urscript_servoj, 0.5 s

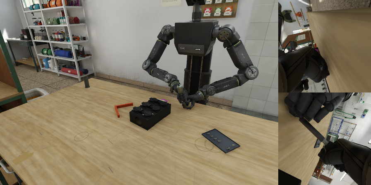R joints 32 20 -69 97 10 -25 -42, 496 98 92, 85 21 -48, -22 97 3, 0, tips 30 53 87, 16 29 61, 4 26 63, -7 22 60, -18 23 59. L joints -9 37 -39 110 11 -13 -57, 405 102 5, 85 1 -53, -2 100 -1, 0, tips 14 -35 91, 16 -44 92, 6 -37 56, -8 -35 50, -18 -34 45. Torso joints 752. Base. Camera 1338 426 577, -72 -55 -42, -59 81 -5
servoj([0.5518, 0.3508, -1.1977, 1.6928, 0.1785, -0.4322, -0.7393]) # right
rq_move(255) # right
set_thumb([0.030, 0.053, 0.087]) # right
set_index([0.016, 0.029, 0.061]) # right
set_middle([0.004, 0.026, 0.063]) # right
set_ring([-0.007, 0.022, 0.060]) # right
set_little([-0.018, 0.023, 0.059]) # right
servoj([-0.1630, 0.6525, -0.6796, 1.9161, 0.1871, -0.2309, -0.9958]) # left
rq_move(255) # left
set_thumb([0.014, -0.035, 0.091]) # left
set_index([0.016, -0.044, 0.092]) # left
set_middle([0.006, -0.037, 0.056]) # left
set_ring([-0.008, -0.035, 0.050]) # left
set_little([-0.018, -0.034, 0.045]) # left
set_torso([0.752])
set_base([0.000, 0.000, 0.0000])

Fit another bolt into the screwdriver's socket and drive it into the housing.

servoj([0.5450, 0.3495, -1.1924, 1.7003, 0.1673, -0.4391, -0.7392]) # right
set_thumb([0.028, 0.057, 0.084]) # right
set_index([0.016, 0.036, 0.045]) # right
set_middle([0.005, 0.038, 0.047]) # right
set_ring([-0.009, 0.037, 0.043]) # right
set_little([-0.019, 0.035, 0.038]) # right
servoj([-0.1604, 0.6531, -0.6802, 1.9155, 0.1883, -0.2310, -0.9956]) # left
set_thumb([0.015, -0.039, 0.088]) # left
set_index([0.016, -0.040, 0.090]) # left
set_middle([0.006, -0.038, 0.055]) # left
